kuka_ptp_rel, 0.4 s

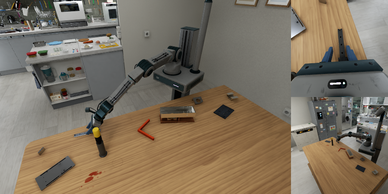R joints -9 83 -22 45 -15 20 55, 874 -68 38, 58 -33 -74, -50 -87 -1, 44. Torso joints 571. Base. Camera 1082 701 811, -57 -58 -59, -71 71 -2

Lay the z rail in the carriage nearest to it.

PTP_REL {A1 0.21, A2 -0.20, A3 0.27, A4 0.89, A5 -0.23, A6 -0.61, A7 -0.73}
